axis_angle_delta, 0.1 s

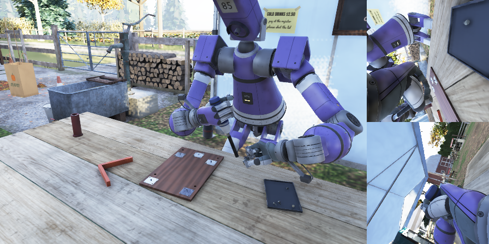R 476 132 288, -55 72 42, 82 57 8, 0, tips 35 64 103, 20 38 68, 6 37 67, -9 34 62. L 474 165 81, 38 -80 -46, 92 38 9, 0, tips 18 -40 106, 19 -53 108, 7 -44 67, -10 -41 60. Base. Camera 1186 430 498, -77 -54 -35, -58 82 0

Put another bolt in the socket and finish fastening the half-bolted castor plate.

right position: 0.0 0.0 0.1; rotation: -0.68 -0.73 0.00 0.3; thumb: 0.0 0.2 -0.1; index: 0.1 0.7 -1.0; middle: 0.0 0.7 -0.9; ring: -0.1 1.0 -0.8
left position: 0.0 0.0 0.0; thumb: 0.0 -0.3 -0.1; index: 0.0 0.3 -0.1; middle: 0.0 0.0 0.1; ring: 0.0 0.0 0.0
base: 0.0 0.0 0.0
